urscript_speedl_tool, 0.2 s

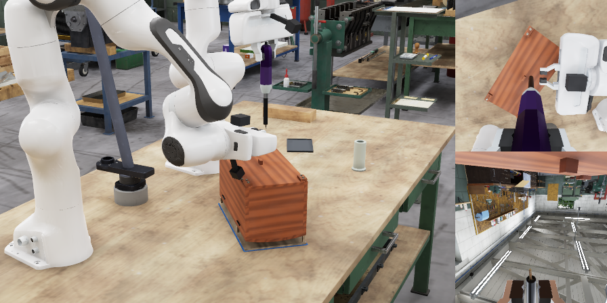R 69 476 1582, 69 7 72, -72 0 69, 12. L 91 284 1607, 9 99 -8, -69 0 -73, 28. Camera 757, 0 32 95, 100 1 0

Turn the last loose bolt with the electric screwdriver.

speedl(in_tool([0.000, 0.000, 0.000, 0.00, 0.00, 0.00]), a=5) # right
rq_move(217) # right
speedl(in_tool([0.000, 0.000, 0.000, 0.00, 0.00, 0.00]), a=5) # left
rq_move(255) # left
